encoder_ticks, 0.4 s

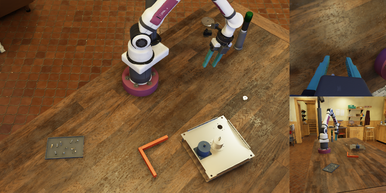R joints -51 28 112 -20 62 65, 203 238 869, -11 -21 -97, -46 -86 24, 39. Camera 673 -657 1880, -42 44 -79, 70 71 2
1464,2366,3326,1823,2757,2784,39

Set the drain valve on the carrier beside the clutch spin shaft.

1314,2403,3289,1889,2703,2659,39
